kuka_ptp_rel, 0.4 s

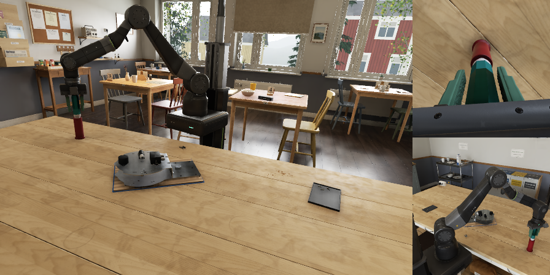R joints 30 53 64 0 63 -92, 557 -362 912, -1 0 -100, -88 47 1, 46. Torso joints 463. Base. Camera 1214 813 1227, -80 -50 -34, -55 84 5

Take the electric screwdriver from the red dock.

PTP_REL {A1 0.14, A2 0.02, A3 0.34, A4 0.38, A5 -0.68, A6 -0.37}
GRIP(5.6)
